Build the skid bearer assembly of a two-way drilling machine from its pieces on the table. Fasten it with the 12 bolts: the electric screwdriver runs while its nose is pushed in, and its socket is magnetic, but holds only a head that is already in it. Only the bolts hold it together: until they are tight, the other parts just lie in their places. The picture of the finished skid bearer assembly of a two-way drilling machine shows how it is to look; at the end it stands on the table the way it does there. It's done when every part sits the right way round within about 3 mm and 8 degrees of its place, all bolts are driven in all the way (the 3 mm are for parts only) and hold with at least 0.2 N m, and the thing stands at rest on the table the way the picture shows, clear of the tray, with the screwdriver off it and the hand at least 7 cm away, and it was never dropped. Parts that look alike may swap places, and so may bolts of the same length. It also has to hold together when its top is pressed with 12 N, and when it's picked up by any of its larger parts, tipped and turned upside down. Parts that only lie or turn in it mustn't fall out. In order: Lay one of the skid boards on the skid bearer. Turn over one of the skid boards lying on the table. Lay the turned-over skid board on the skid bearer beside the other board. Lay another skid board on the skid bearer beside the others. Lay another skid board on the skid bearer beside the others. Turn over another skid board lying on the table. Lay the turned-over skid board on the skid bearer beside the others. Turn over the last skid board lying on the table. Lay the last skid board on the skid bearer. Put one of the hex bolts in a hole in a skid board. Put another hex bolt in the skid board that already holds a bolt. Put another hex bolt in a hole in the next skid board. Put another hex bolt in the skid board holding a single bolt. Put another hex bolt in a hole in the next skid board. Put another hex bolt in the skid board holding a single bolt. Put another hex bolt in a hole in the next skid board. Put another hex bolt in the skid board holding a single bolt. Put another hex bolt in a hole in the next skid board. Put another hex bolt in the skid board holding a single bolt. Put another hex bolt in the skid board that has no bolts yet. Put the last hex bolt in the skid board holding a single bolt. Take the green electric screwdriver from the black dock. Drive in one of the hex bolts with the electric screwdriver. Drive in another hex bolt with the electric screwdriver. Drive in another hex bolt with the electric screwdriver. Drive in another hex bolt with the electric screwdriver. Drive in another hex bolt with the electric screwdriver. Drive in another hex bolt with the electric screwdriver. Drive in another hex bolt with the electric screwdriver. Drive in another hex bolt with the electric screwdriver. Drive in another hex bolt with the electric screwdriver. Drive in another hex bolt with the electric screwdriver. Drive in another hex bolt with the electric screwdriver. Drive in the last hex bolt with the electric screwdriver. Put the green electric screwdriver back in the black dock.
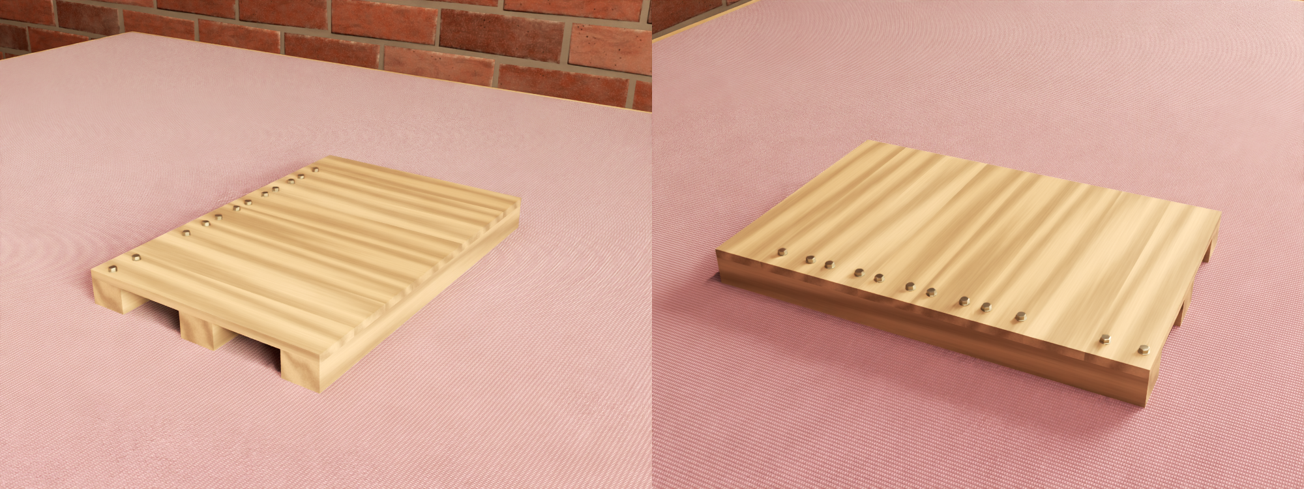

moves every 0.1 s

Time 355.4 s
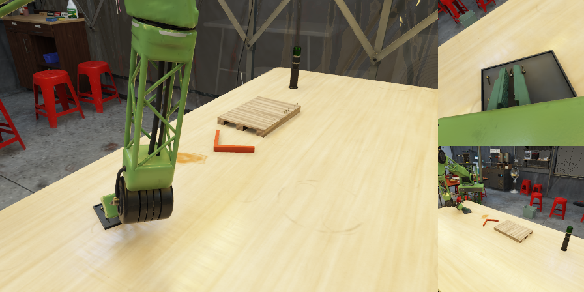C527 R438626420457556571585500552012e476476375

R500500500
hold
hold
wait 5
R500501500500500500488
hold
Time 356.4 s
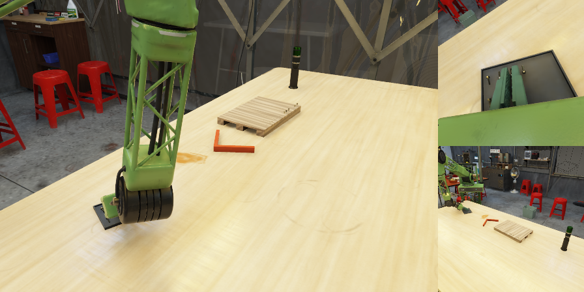C527 R438626420457556571585500552007e476476375

hold
hold
hold
hold
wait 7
R501493501500499500500
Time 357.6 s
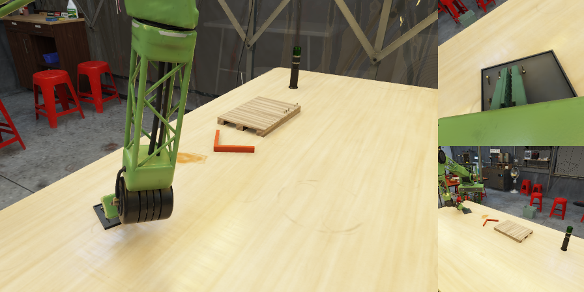C527 R438626420457556571585500552006e477476375

R502482503500499499500
R510477511501494495500
R521480522503487488500
R529484531505483484500
R531484534506482483500
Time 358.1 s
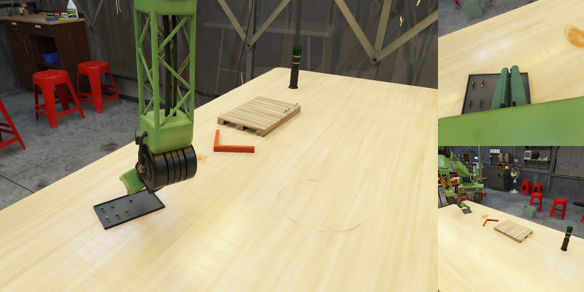C527 R448616430454560565572483568006e470464386

R531486535506483484500
R531487536506483484500
R532489536506483484500
R533491536506483485500
R533495537506483485500
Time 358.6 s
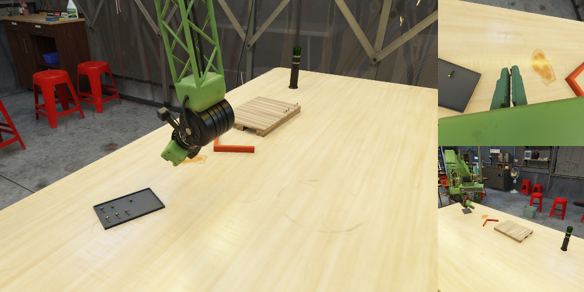C527 R465610449452568556538458583006e463457406

R533499537505483485500
R533501537505483486500
R534501536506483487500
R534502536506484487500
R534502536505484486500
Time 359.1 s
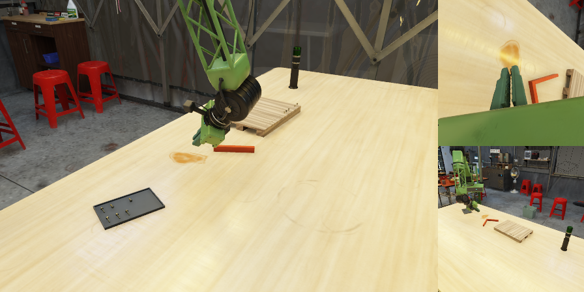C527 R484611468454574548498445584006e462460421

R534503536505484486500
R535503536505484487500
R535502537505485487500
R535501538505485487500
R535501538505485487500
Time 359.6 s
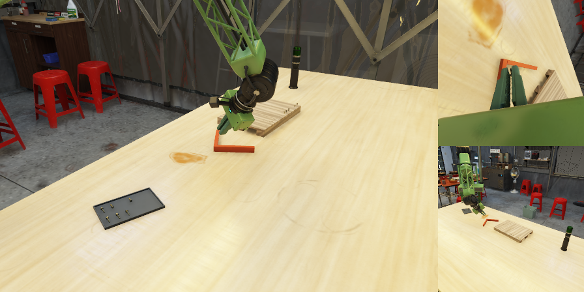C527 R503611488459581541461443572006e462468435

R536502537505485487500
R535502537504485487500
R536502537504485487500
R535502537504485487500
R536502537504486486500
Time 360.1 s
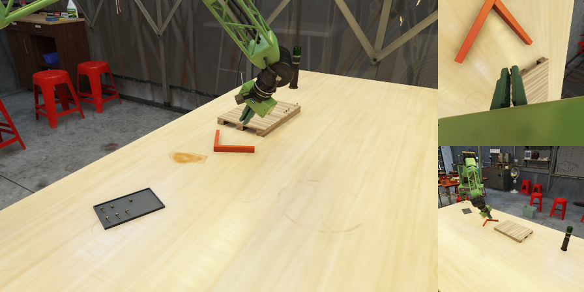C527 R522612508467587537430452552006e463480447

R536501538504486486500
R536500538504486486500
R536501538503487486500
R536500538503487485500
R537500539503487484500
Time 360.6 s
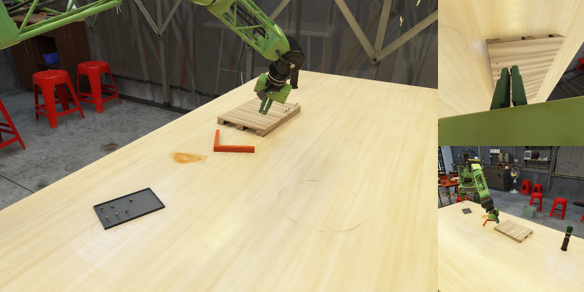C527 R542612528481592535409470528006e464495457

R538500538504487484500
R536499538504488484500
R535499536503488485500
R531502531502490487500
R525509524502492489500
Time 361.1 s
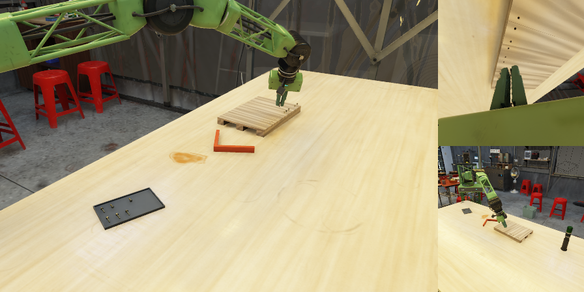C527 R560612547497593536400494506006e466516467

R516513515502495493500
R508515507
R503514501501500499500
hold
hold
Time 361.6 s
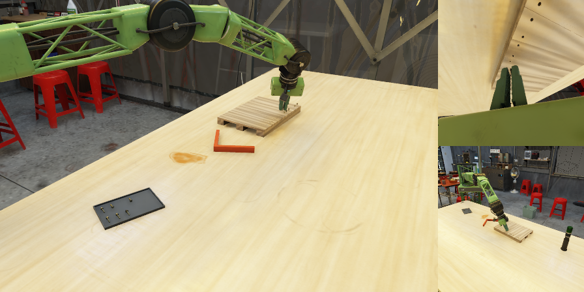C527 R563617550500592538400499503006e467526468

hold
hold
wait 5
R500502500
R499503500
R499505499
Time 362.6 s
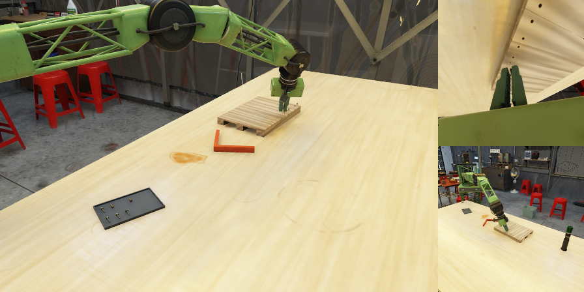C527 R563618550500592538400499503006e467526468

R499504499
R500506499
R500506499
R500506499
R500504500
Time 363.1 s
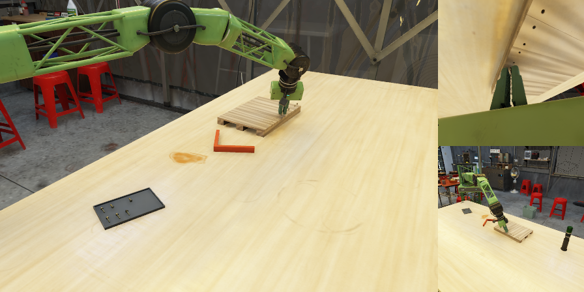C527 R563621549500592538400499503006e467527468

hold
R500502500
hold
R500501500
hold
R500501501
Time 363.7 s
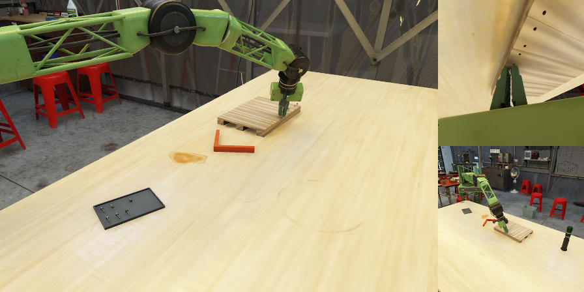C527 R563622549500592538400499503006e467528468

hold
hold
R500500500
hold
R500501500
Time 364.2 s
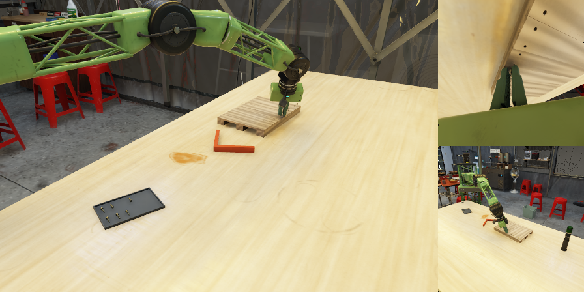C527 R563622549500592538400499503006e467529468

hold
R500501500
R500501500
R500502500
R500502500
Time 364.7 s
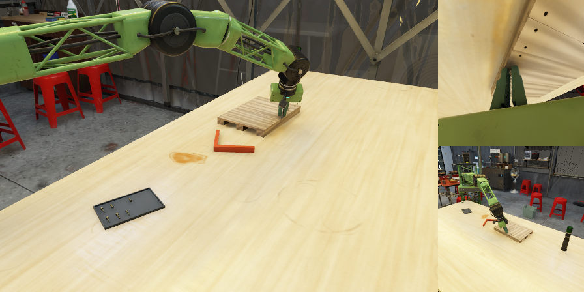C527 R563623549500592538400499503006e467529468

R500503500
R500504500
R500505500
R500500500
hold
hold
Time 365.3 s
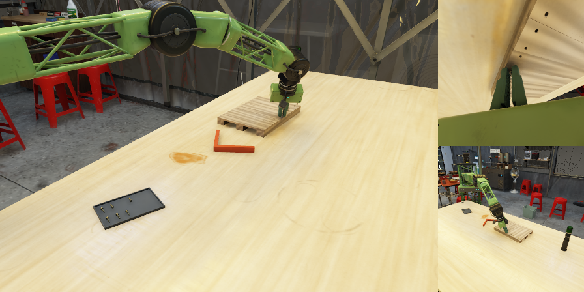C527 R563623549500592538400499503006e467529468

hold
hold
hold
hold
hold
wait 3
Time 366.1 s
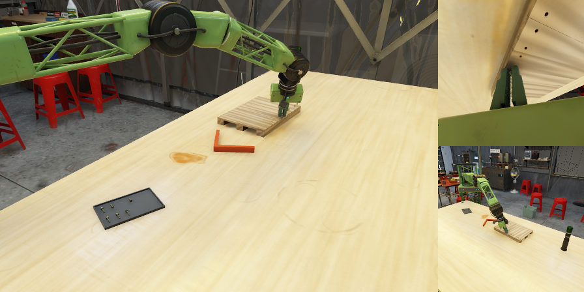C527 R563623549500592538400499503006e467529468

hold
hold
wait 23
R500500500500500500514
R500500500500500500506
R500501500
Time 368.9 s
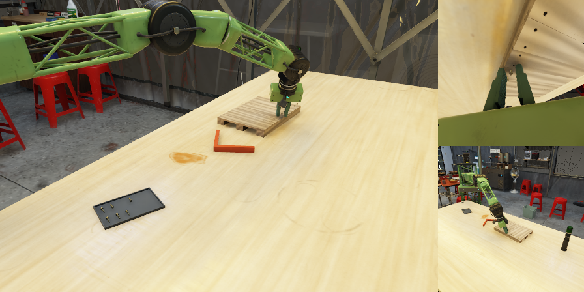C527 R563623549500592538400499503012e467529468

hold
hold
hold
hold
hold
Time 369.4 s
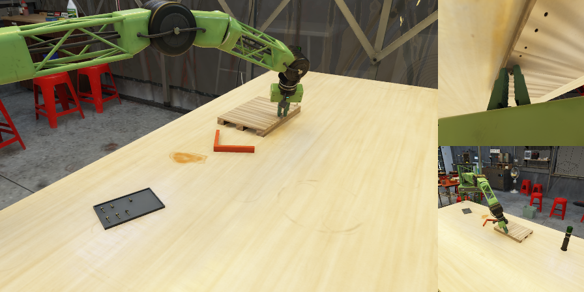C527 R563623549500592538400499503012e467529468

R500500500
R500499500
R499492499
R496481496500501501500
R488477486499505505500
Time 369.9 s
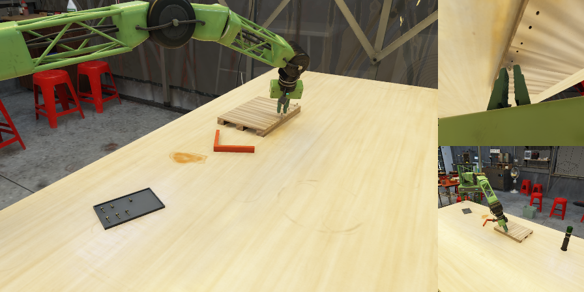C527 R561618548500592538400498505012e467524468

R476484472498510511500
R467492462497513515500
R463493458497514516500
R463495458497514517500
R464495457497515517500
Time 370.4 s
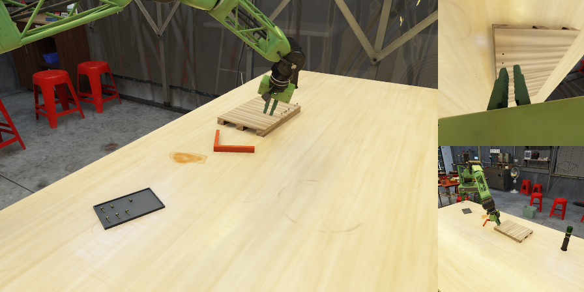C527 R544613527484592536408473529012e465498459

R464496458497515517500
R464496459497515516500
R465498459496515516500
R465499459496516515500
R465499459496516515500
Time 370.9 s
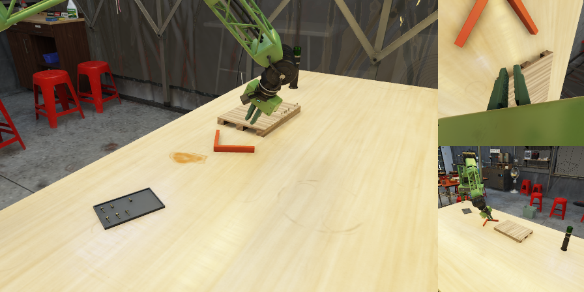C527 R524612506470588538431453555012e464481447

R465499459496516515500
R465501459496516515500
R465500459496516515500
R465499459495517515500
R466499459495517514500
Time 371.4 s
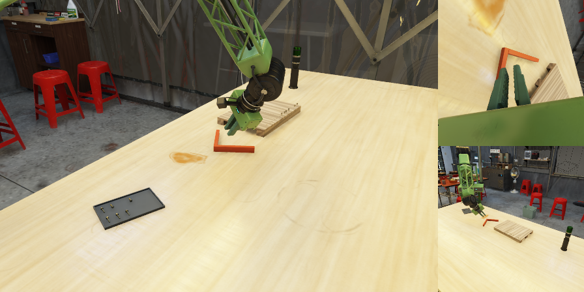C527 R505612484461581543466444575012e463469434

R466499459495517514500
R466500459495517515500
R466499459495517515500
R467499460495518515500
R468499460495518515500
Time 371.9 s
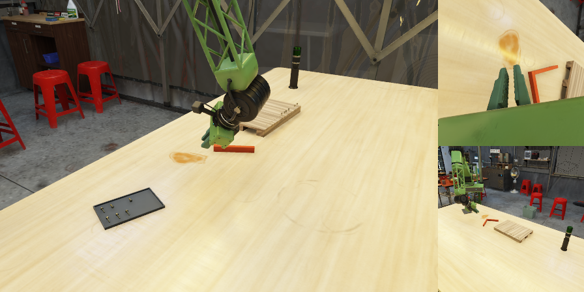C527 R487611463456574550507447585012e463461419

R467498459495518515500
R467498460495518515500
R468499460495518515500
R469502460494518516500
R469504460494519516500
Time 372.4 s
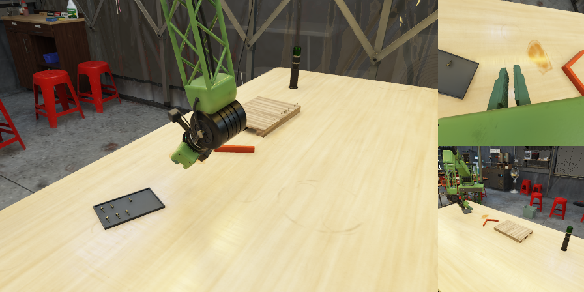C527 R469610442455567559549463579012e465457402

R468507461495519517500
R468510461495519517500
R469512462495518517500
R470512464496518517500
R474512468496517516500
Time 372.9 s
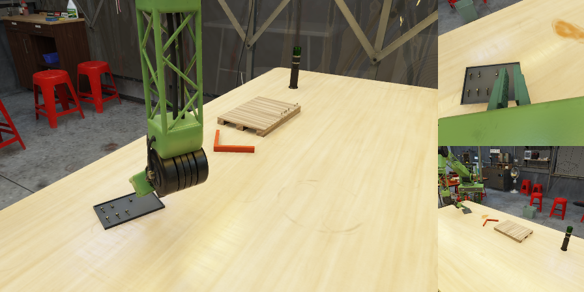C527 R453616422458558570581489558012e470463380

R479512473497514514500
R485514481498509509500
R493517491499504504500
R497513498
R500507500
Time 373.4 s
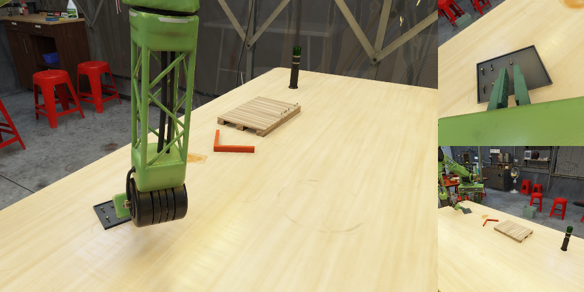C527 R447623416460555573588500548012e474472369

hold
hold
hold
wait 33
R499500502
R497501504500499500500
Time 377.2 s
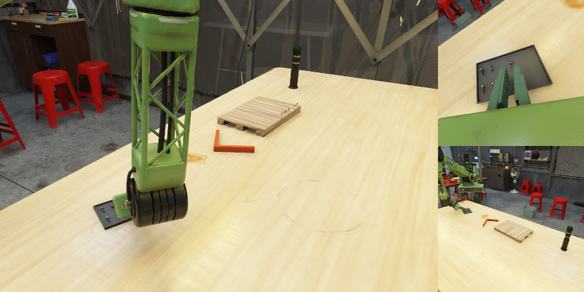C527 R447623416460556573587500548012e474472369

R496501505
R497501505500499500500
R497501504500499500500
R497501505500499500500
R497501505
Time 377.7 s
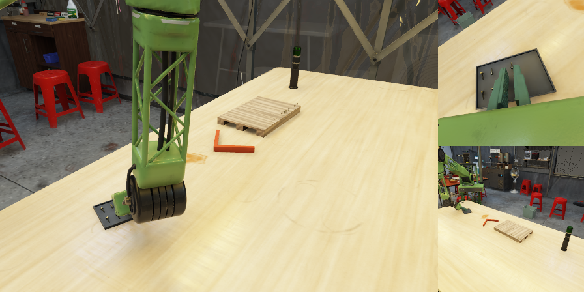C527 R445623419458556572586500550012e475473373

R497501505
R497501504
R497500505
R497500505
R497501505
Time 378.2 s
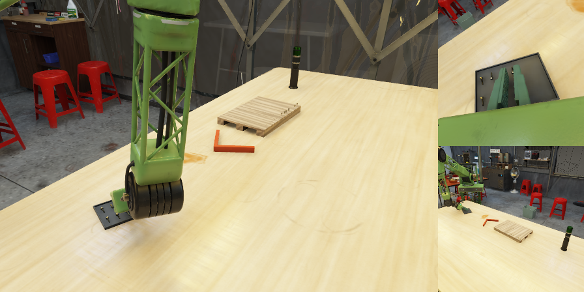C527 R444623421458556572586500550012e475473375

R498501505
R498501505
R498502504
R499504502
R499505501
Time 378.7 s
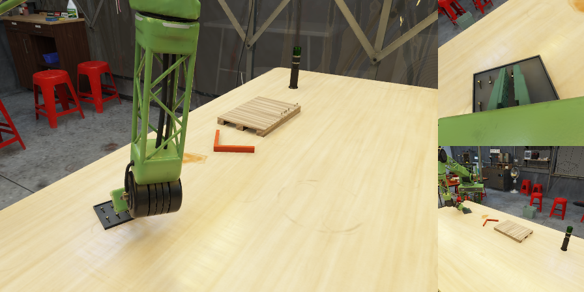C527 R443625423458556572586500550012e476474377

R500505500
R500504500
R500503500
R500500500
hold
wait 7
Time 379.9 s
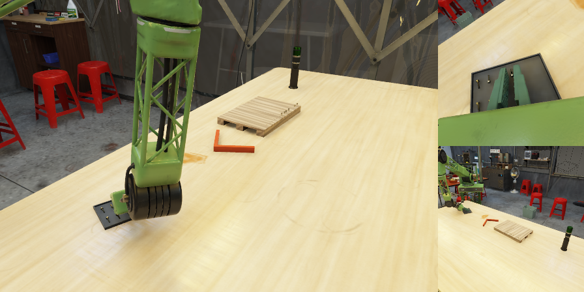C527 R443626423458556572586500550012e476476377

R500501500500500500488
hold
R500500500
hold
hold
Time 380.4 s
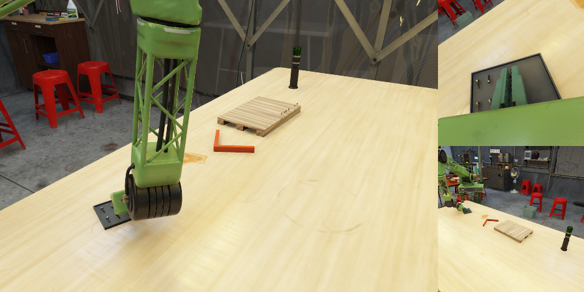C527 R443626423458556572586500550006e476476377

hold
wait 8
R500498500
R501488502500499500500
R505478506500497498500
R514477517502491491500
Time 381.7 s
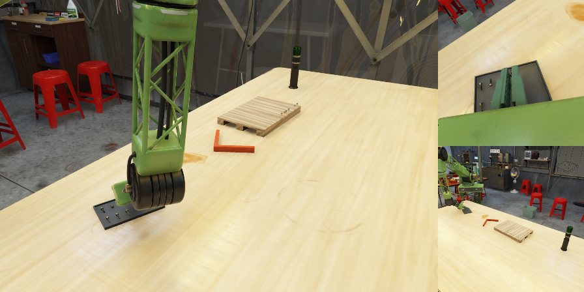C527 R444620425457557571585497553006e474471379

R525481527504484485500
R531484534505481483500
R532484535506482482500
R532485535506482482500
R532487535506482482500
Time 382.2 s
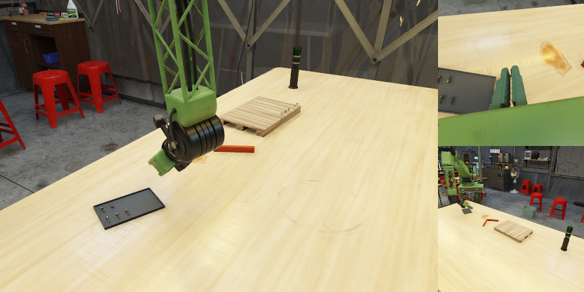C527 R461612442454565561556468576006e466459399

R533491536506482483500
R534494537505482484500
R533498537505482485500
R533501537506482485500
R534502537506482485500
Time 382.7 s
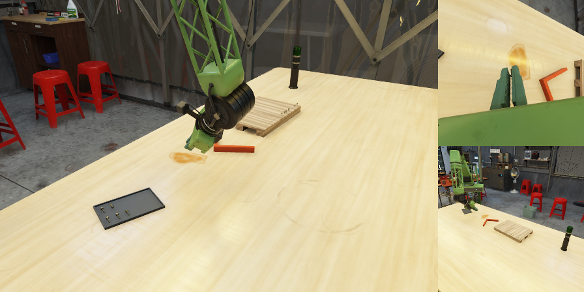C527 R479610462454572552516449584006e462458416

R534502538505483485500
R534502538505483485500
R534502537505483485500
R534502536505483486500
R534502537505483486500
